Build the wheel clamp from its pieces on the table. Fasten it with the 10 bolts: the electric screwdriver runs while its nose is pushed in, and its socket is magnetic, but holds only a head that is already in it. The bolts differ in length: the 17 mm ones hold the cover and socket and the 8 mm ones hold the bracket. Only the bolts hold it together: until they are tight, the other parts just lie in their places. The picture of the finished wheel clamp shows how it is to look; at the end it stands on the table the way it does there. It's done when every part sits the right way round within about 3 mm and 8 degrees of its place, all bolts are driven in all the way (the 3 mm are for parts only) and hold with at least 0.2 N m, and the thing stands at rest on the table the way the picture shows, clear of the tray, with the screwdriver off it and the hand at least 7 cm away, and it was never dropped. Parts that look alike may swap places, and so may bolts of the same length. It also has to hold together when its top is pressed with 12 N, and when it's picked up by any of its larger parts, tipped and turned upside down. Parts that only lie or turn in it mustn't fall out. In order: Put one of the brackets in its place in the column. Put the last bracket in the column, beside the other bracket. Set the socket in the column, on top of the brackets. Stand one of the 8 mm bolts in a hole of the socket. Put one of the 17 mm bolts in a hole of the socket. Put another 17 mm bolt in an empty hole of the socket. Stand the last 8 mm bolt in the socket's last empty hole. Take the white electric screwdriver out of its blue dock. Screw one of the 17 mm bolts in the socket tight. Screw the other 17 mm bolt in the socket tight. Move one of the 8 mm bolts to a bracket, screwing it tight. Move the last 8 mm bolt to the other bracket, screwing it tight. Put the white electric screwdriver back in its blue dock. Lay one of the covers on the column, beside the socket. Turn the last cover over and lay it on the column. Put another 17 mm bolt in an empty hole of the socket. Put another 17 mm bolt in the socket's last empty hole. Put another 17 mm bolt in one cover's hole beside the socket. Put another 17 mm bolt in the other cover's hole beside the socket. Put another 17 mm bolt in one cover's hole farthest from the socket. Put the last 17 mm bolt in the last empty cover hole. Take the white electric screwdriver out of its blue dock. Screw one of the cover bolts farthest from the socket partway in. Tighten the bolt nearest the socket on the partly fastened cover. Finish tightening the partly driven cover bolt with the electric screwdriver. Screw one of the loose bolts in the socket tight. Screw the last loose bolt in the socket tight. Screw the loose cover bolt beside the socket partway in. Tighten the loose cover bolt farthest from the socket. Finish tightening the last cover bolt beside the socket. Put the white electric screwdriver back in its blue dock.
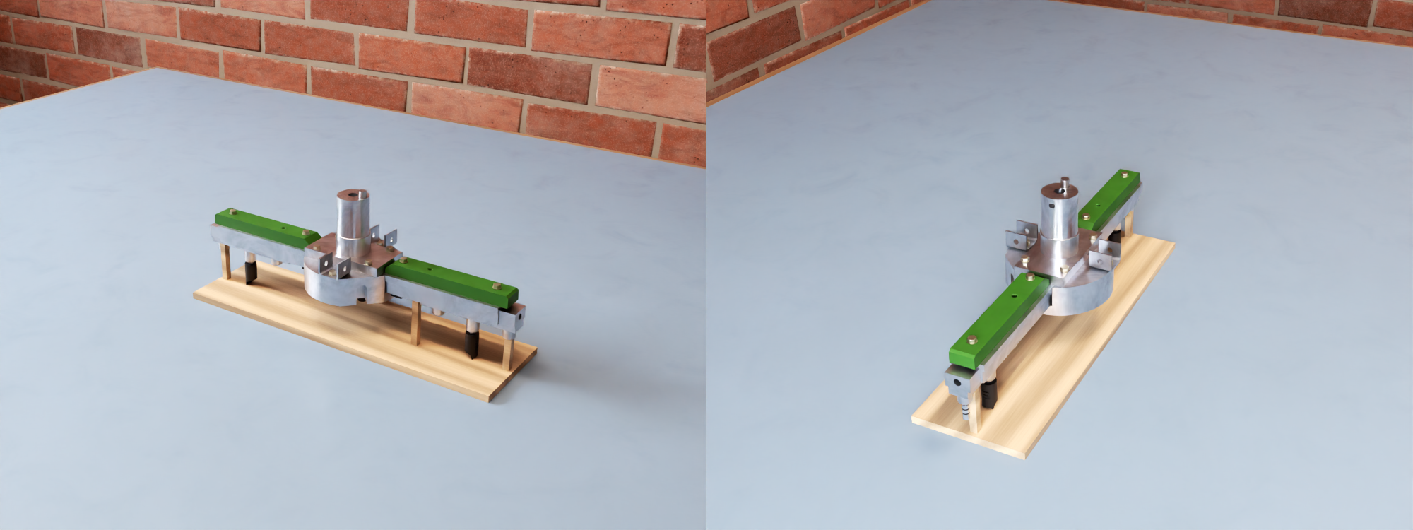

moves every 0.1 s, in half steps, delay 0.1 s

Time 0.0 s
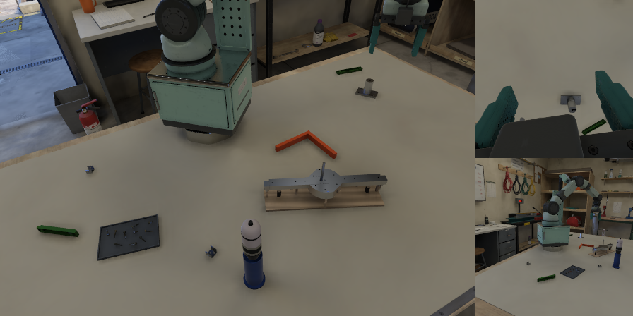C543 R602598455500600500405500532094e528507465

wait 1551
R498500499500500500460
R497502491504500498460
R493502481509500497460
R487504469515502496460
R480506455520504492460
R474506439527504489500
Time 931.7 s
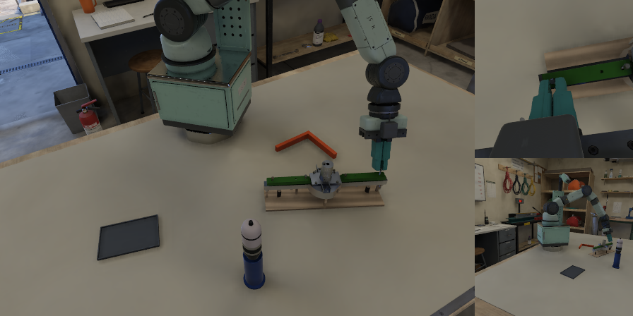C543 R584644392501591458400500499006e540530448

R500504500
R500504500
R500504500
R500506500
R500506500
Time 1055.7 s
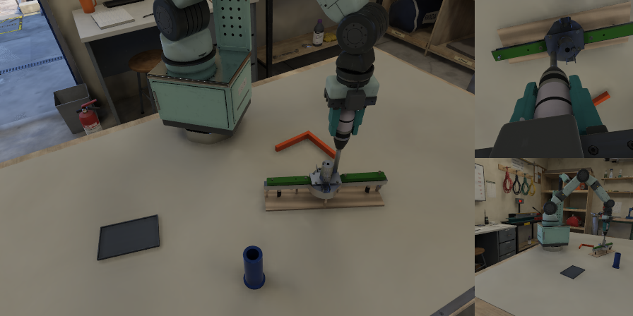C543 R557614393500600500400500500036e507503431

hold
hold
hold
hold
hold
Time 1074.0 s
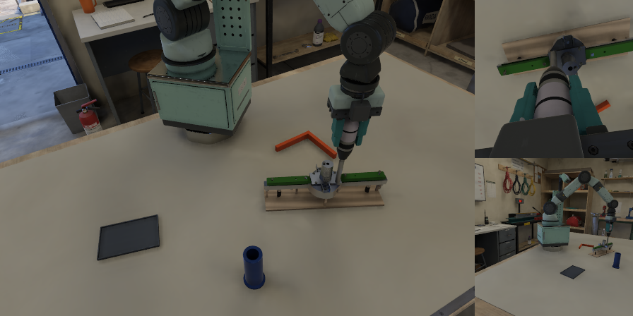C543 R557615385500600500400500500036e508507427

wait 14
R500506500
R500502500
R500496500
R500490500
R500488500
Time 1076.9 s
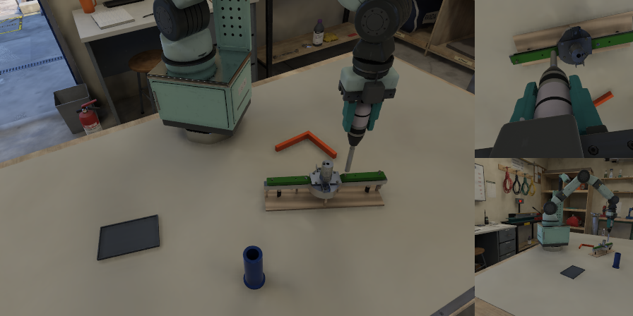C543 R563607387500600500400500500036e508505430

hold
hold
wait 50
R499500502
R497502505
R497506508
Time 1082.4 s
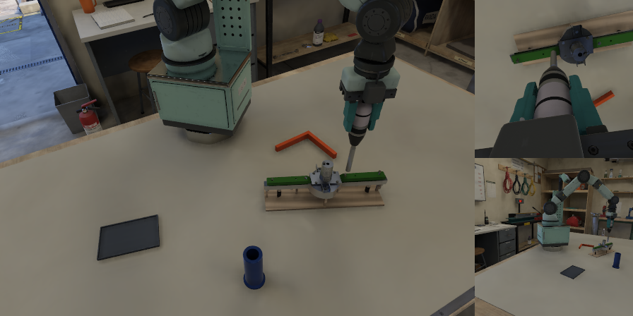C543 R563607388500600500400500500036e508505430

R497506508
R498506506
R501508503
R500508500
R500506500
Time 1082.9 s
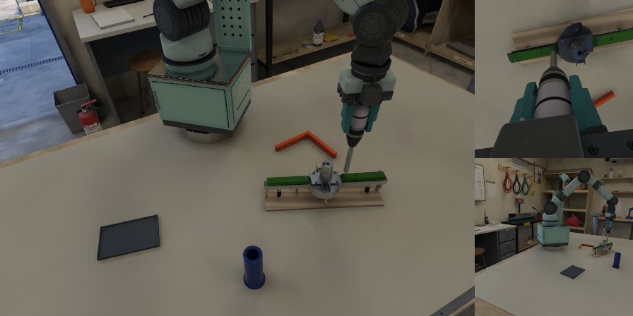C543 R563610390500600500400500500036e509505430

R500502500
R500502500
hold
R500502500
hold
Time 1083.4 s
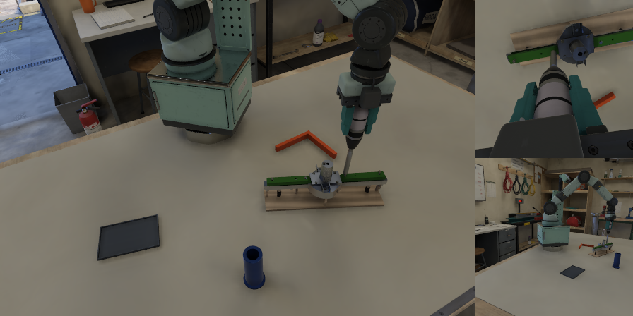C543 R563611389500600500400500500036e509506430

R500502500
hold
R500498500
hold
hold
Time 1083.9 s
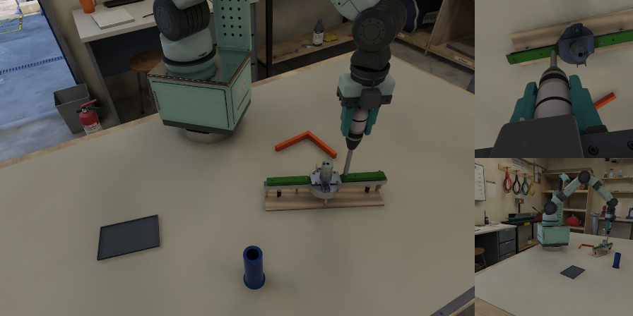C543 R563611389500600500400500500036e509506430

hold
hold
hold
hold
hold
hold
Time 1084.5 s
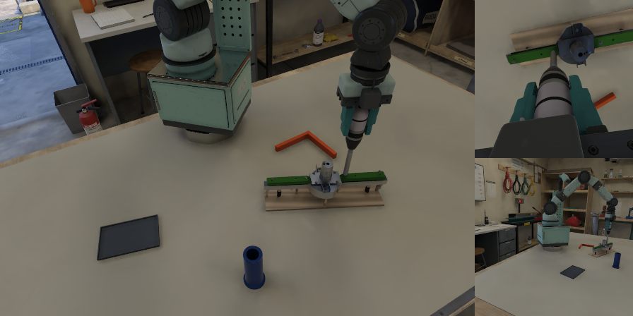C543 R563611389500600500400500500036e509506430

hold
R500500500
R502502501
hold
R502500501
R502500501
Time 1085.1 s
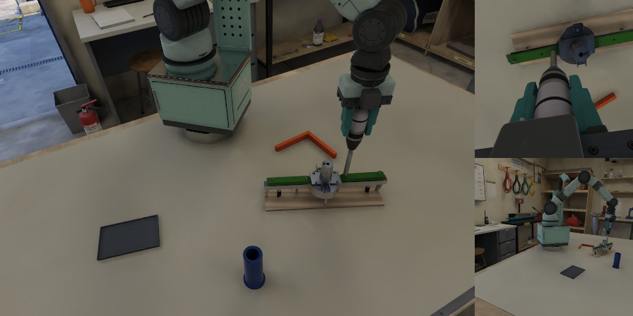C543 R563612390500600500400500500036e509506430

R502502501
hold
hold
hold
hold
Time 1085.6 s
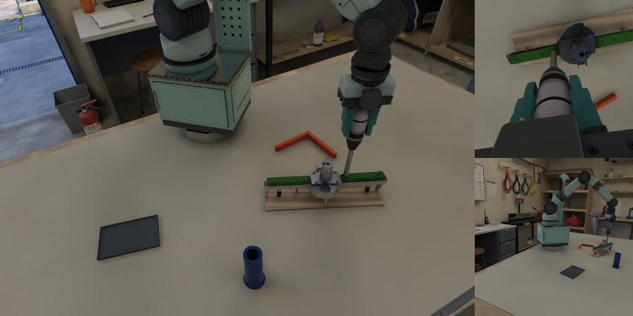C543 R563612390500600499400500500036e510506430

hold
hold
hold
hold
hold
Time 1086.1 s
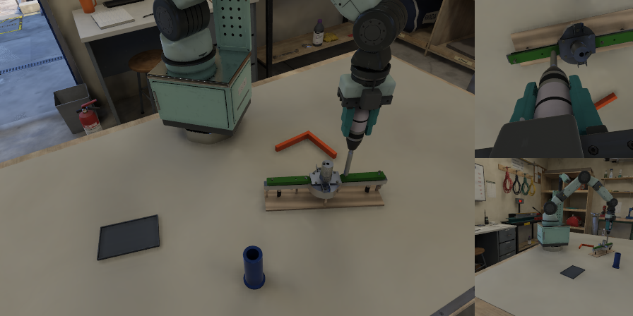C543 R563612390500600499400500500036e510506430

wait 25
R500502500
R500504500
R500506500
R500508500
hold
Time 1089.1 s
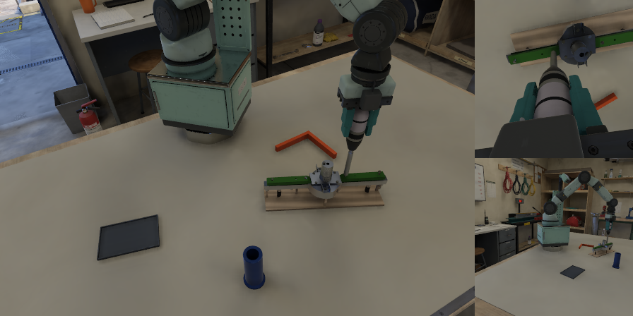C543 R563612390500600499400500500036e510506430

hold
R499506502
hold
R500508500
hold
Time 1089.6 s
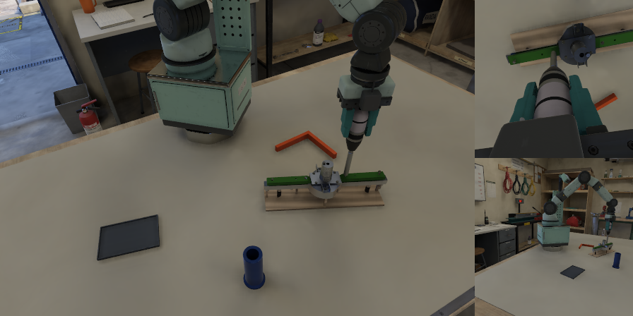C543 R563613390500600499400500500036e510506430

hold
hold
hold
R499508502
hold
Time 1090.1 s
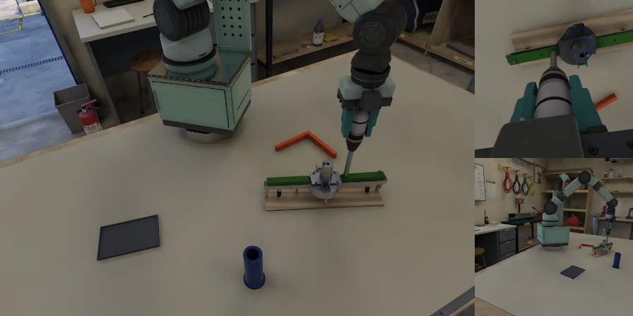C543 R563613390500600500400500500036e510507429

hold
hold
R500508500
hold
hold
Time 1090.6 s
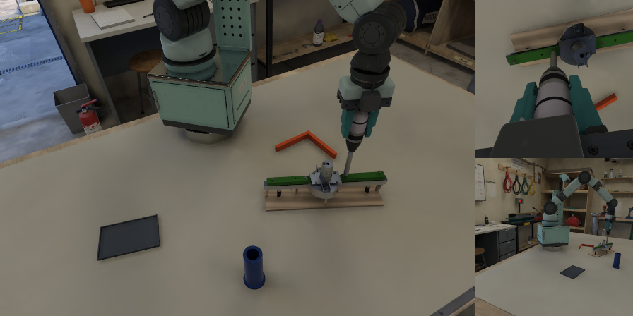C543 R563613390500600499400500500036e510507429

hold
hold
R500508500
hold
hold
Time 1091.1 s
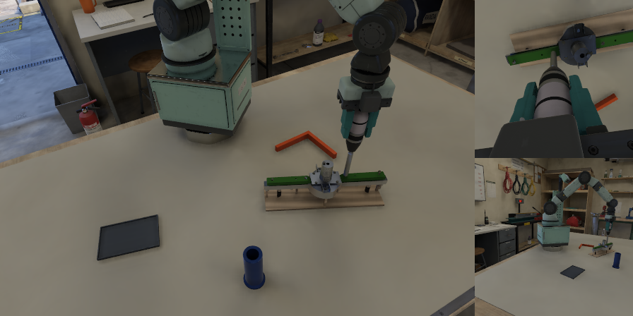C543 R563613390500600500400500500036e510507429

R499508502
hold
hold
hold
hold
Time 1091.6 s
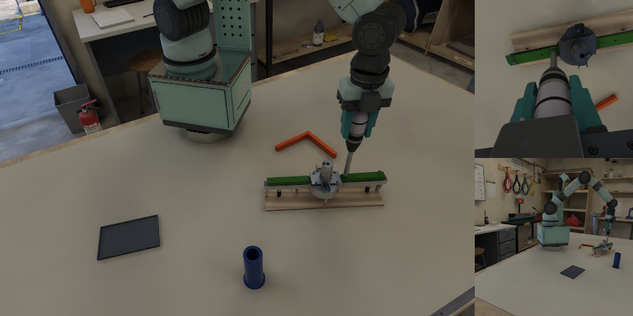C543 R563613390500600499400500500036e510507429

hold
hold
hold
hold
hold
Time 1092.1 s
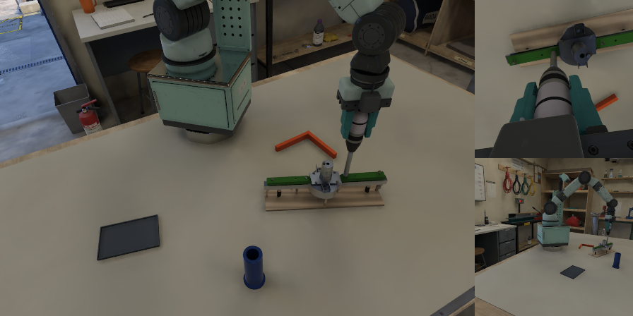C543 R563613390500600499400500500036e510507429

hold
R500502500
R502496501
R502496501
R501498503
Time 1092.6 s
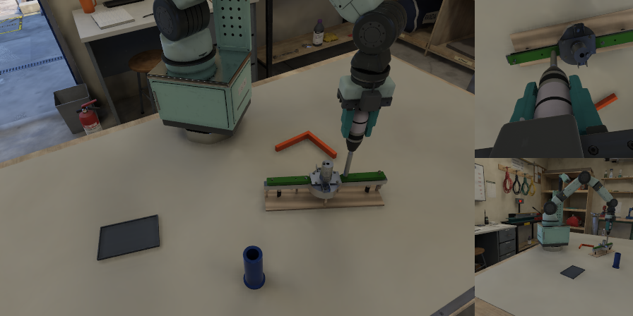C543 R563613390500600499400500500036e510507430

hold
R500498500
hold
hold
hold
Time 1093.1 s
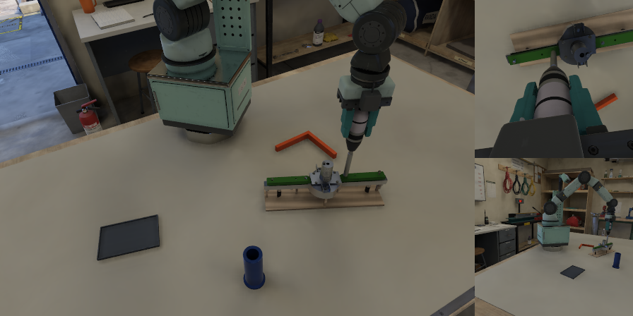C543 R563613390500600499400500500036e510507430

hold
hold
hold
hold
hold
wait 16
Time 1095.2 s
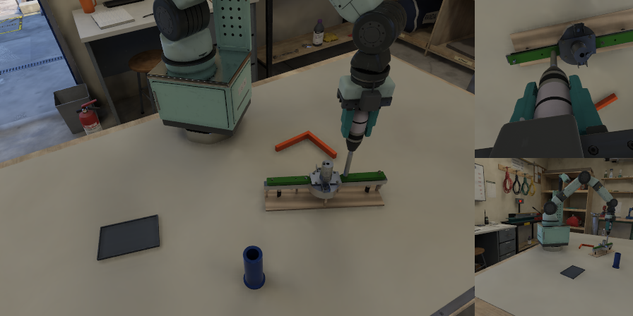C543 R563613390500600499400500500036e510507430

hold
hold
hold
hold
hold
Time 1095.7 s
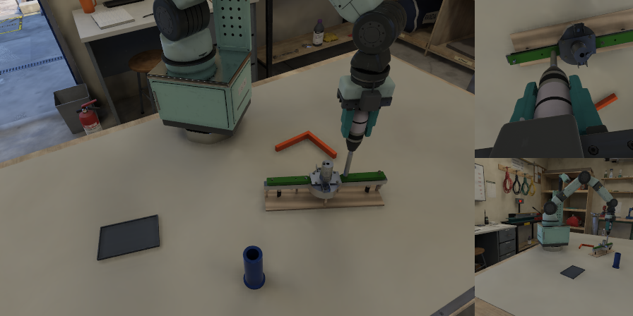C543 R563613390500600499400500500036e510507430

hold
hold
hold
hold
hold
